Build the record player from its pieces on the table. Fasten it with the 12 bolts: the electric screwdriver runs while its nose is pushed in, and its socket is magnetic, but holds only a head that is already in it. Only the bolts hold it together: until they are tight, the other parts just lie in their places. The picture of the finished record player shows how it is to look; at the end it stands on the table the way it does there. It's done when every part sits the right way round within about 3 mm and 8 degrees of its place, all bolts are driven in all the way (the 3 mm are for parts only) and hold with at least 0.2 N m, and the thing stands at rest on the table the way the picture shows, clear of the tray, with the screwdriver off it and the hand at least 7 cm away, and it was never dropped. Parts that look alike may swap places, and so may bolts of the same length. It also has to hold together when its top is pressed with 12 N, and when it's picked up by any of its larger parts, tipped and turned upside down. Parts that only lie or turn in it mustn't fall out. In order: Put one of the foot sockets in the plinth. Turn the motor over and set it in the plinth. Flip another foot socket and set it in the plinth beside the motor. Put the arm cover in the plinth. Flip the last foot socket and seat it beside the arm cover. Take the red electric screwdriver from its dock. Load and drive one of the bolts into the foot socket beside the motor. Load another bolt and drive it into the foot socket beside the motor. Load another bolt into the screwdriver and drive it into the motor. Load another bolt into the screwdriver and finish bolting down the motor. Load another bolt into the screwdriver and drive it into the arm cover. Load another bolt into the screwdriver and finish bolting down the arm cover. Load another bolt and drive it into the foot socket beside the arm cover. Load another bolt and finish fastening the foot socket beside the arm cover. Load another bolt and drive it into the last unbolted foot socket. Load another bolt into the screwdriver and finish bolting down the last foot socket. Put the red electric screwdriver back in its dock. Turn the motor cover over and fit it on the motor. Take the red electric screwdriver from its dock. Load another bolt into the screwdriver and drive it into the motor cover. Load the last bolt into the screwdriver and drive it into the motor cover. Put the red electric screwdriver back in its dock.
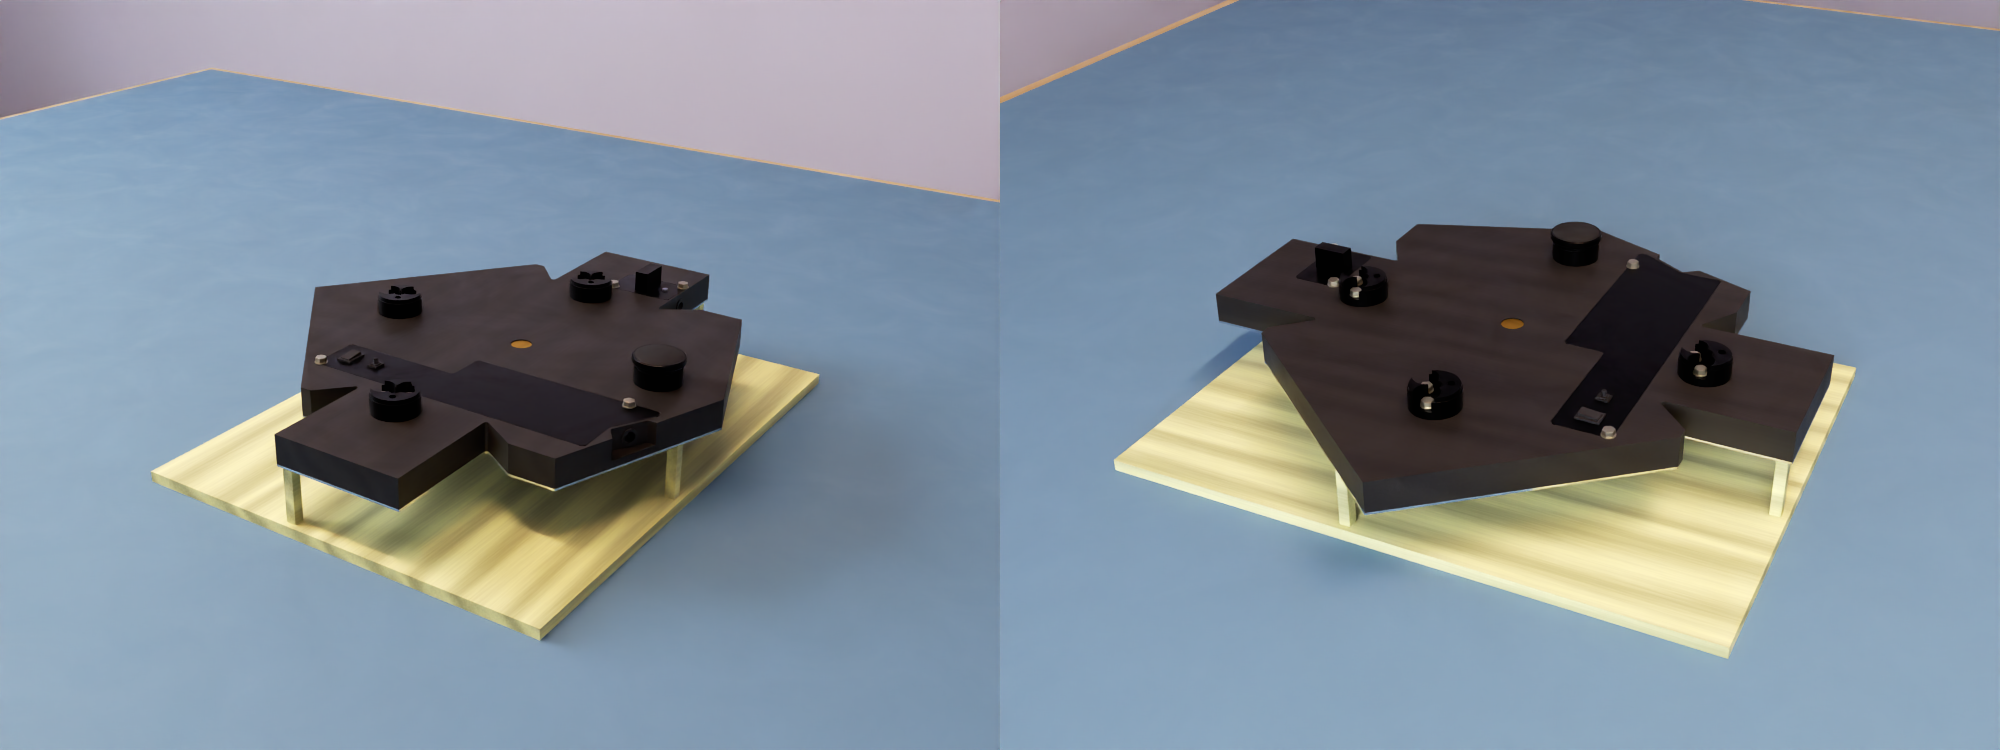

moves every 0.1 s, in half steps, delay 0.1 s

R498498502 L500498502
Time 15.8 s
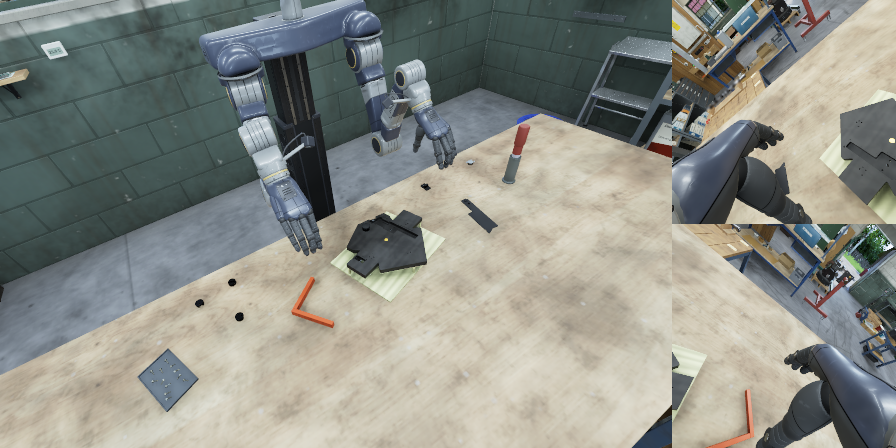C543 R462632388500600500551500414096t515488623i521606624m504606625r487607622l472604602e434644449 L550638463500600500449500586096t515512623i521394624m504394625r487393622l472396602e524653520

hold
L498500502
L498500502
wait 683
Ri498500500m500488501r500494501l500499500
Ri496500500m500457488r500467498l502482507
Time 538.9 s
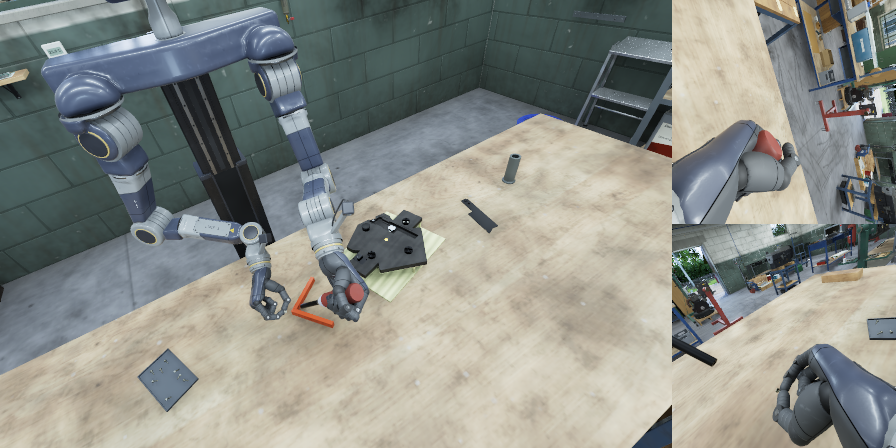C543 R443683364569559459449499414000t518539606i520551607m507545563r490543556l478542551e345646421 L483630325472508404424437517000t536437602i519466573m505467572r491470566l479471565e466641450

hold
hold
hold
Li502491483
hold
R500500502 Ll500489482
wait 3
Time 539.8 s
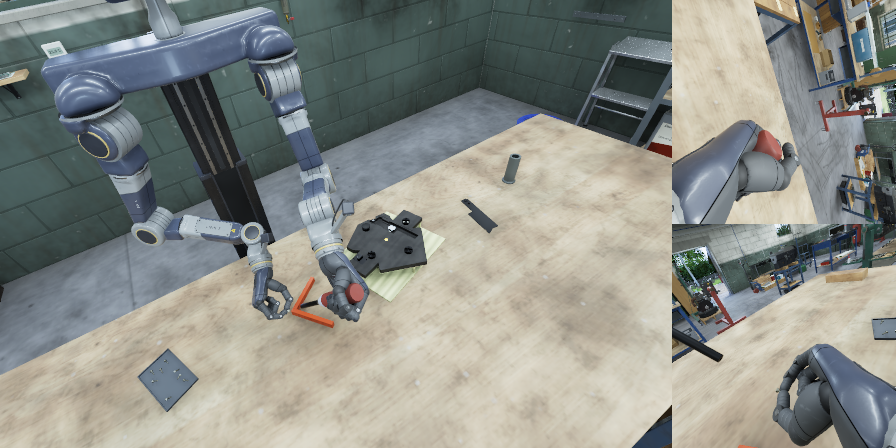C543 R443683365569559459449499414000t518539606i520551607m507545563r490543556l478542551e345646421 L483631325472508404424438517000t536437602i519466573m505467572r491470566l479471565e466641450

hold
hold
Lm500489484
hold
hold
hold
Ll500490482
hold
hold
Lr498486488
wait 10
Lr499486488
hold
R500496498502498498500
R505490495505492495500 Ll499490482
R513482492511486490500
R519474489518480487500
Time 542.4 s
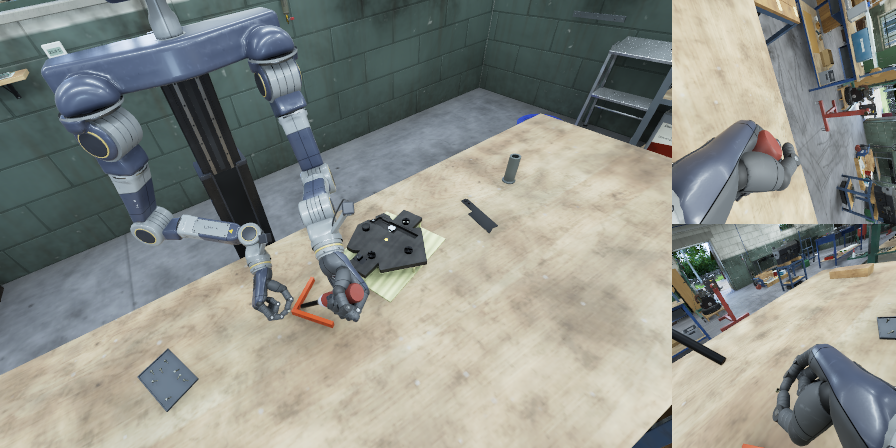C543 R445681364574558466455505411000t518539606i520551607m507545563r490543556l478542551e344645422 L483630325472508404424438517000t536437602i519466573m505467572r491470566l479471565e466641450

R522468485522474485500
R524466484521472481500 Lm501489484
R524466486521474481500
R525466488520476483500
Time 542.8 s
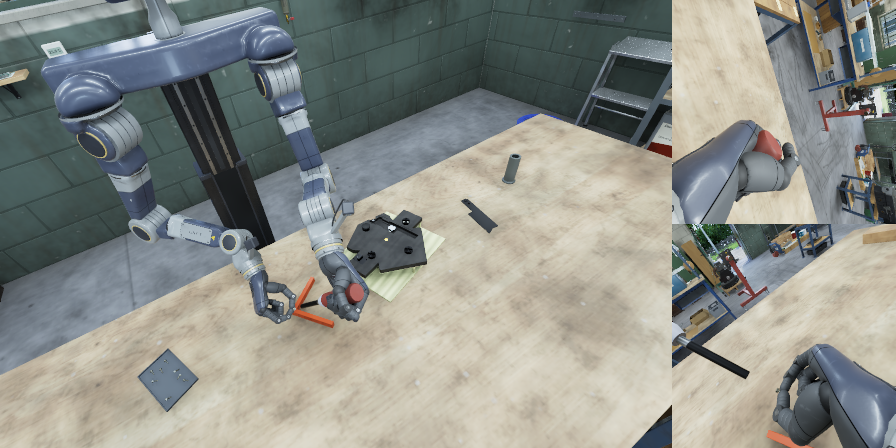C543 R451674361585551491475525407000t518539606i520551607m507545563r490543556l478542551e343645424 L483630325472508404424438517000t536437602i519466573m506467572r491470566l478471565e466641450

R523468489514480488500 Ll500490482
R519476491509486493500
R514486496505494495500
R506492499502498498500
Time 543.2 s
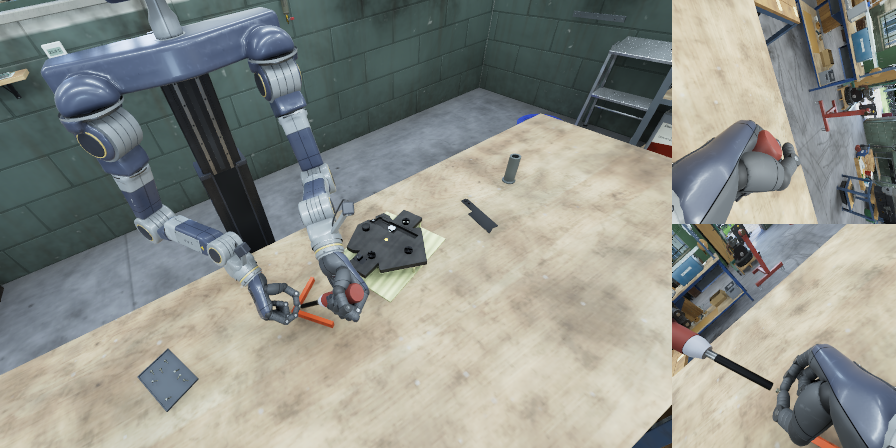C543 R456668359589545504487534407000t518539606i520551607m507545563r490543556l478542551e347646424 L483631325472508404424438517000t536437602i519466573m506467572r491470566l479471565e466641450

R500494502
hold
Lr498486488
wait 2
Lm500489484
hold
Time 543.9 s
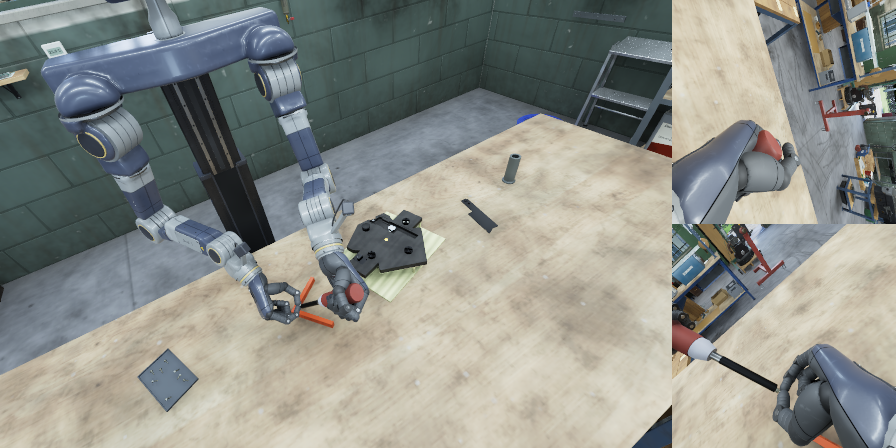C543 R456668359589545504487534407000t518539606i520551607m507545563r490543556l478542551e348646424 L483631325472508404424438517000t536437602i519466573m506467572r491470566l479471565e466641450

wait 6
Rt500505497
Lr499486488
hold
hold
hold
hold
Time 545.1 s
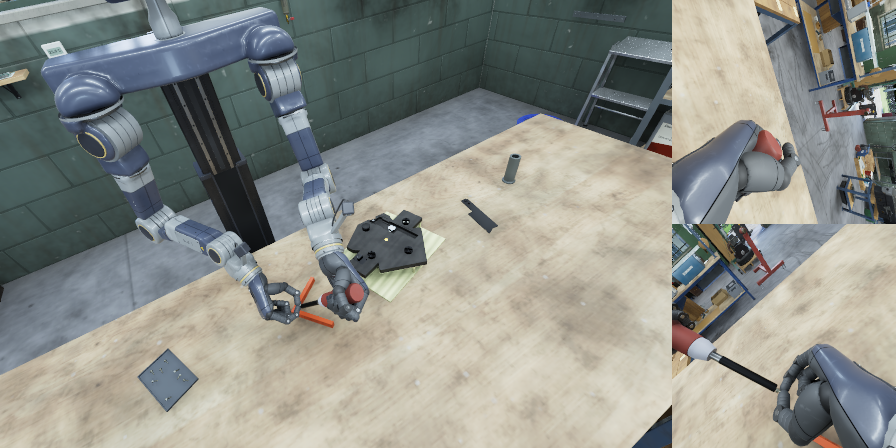C543 R456668359589545504487534407000t518539606i520551607m507545563r490543556l478542551e348646424 L483631325472508404424438517000t536437602i519466573m506467572r491470566l479471565e466641450

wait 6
R500500500 Ll501489482
R500500498
R500500498
hold
